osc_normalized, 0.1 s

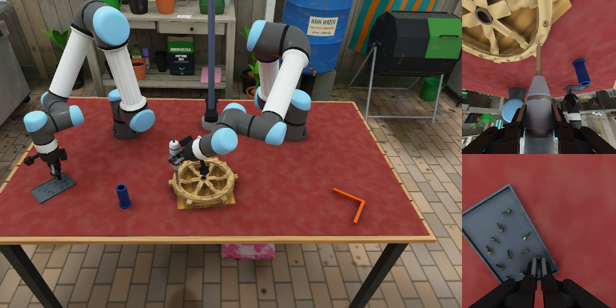R 405 -630 29, -1 -1 -100, -95 -31 1, 5. L 490 -118 208, -45 -62 -64, 81 -59 1, 37. Camera 1388 25 1001, -76 5 -65, 3 100 4

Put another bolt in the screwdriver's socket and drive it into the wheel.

[0.000, 0.000, 0.000, 0.000, 0.000, 0.000, 0.83, -0.001, -0.001, -0.003, 0.000, 0.000, 0.000, 0.36]
